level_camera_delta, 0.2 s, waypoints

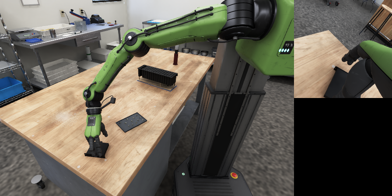R -201 560 500, 14 99 0, -9 1 -100, 96, tips 15 -9 124, 24 102 126, 6 103 125, -10 40 65. Base. Camera 606, 0 54 84, 100 0 0

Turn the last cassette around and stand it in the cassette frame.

R500515500500501500500t500501500i500502500m500500500r500500501 B500500500
